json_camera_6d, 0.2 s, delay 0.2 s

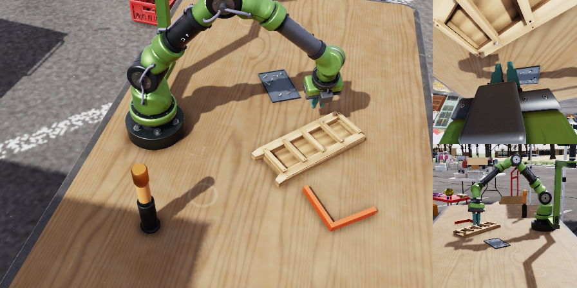R 292 -122 1201, 8 36 93, -99 16 2, 13. Camera 888, 1 -67 -74
{"arm": {"position": [0.292, -0.122, 1.201], "rotation": [0.144, 0.918, -0.370, -0.986, 0.163, 0.022], "gripper": 0.013}}

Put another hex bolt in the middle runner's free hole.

{"arm": {"position": [0.277, -0.147, 1.223], "rotation": [0.584, 0.764, -0.274, -0.806, 0.585, -0.086], "gripper": 0.013}}
